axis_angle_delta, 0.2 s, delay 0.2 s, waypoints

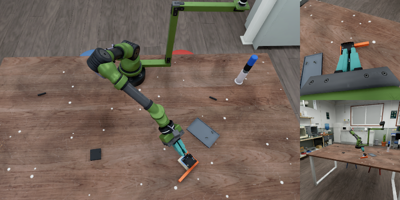R 509 232 108, 59 51 -63, 65 -76 0, 9. Camera 773 56 1013, -51 4 -86, 4 100 2

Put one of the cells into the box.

position: 0.4 0.4 -0.1; rotation: -0.22 -0.38 0.90 0.4; gripper: 0.7
